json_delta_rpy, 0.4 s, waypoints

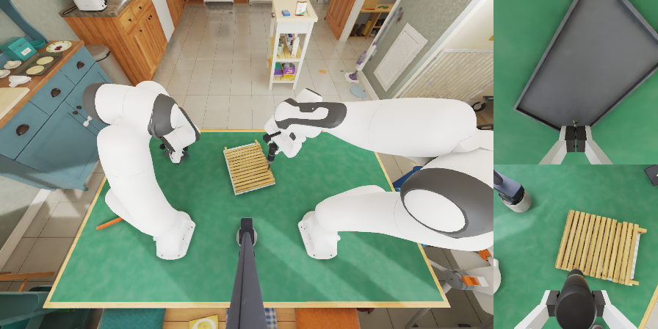R 363 -128 1023, -23 41 -88, 87 50 0, 36. L 492 410 790, 0 0 -100, 100 0 0, 2. Head 0 60. Camera -93 0 1656, 50 0 -87, 0 -100 0

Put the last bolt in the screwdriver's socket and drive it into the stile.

{"right": {"position": {"x": -0.8, "y": 0.4, "z": -4.3}, "rotation": {"roll": 0.1, "pitch": -0.1, "yaw": 0.1}, "grip": 0.33}, "left": {"position": {"x": 0.9, "y": -3.8, "z": 2.0}, "rotation": {"roll": -1.0, "pitch": -0.5, "yaw": 2.5}, "grip": 0.00}, "head": {"pan": -0.1, "tilt": 0.0}}
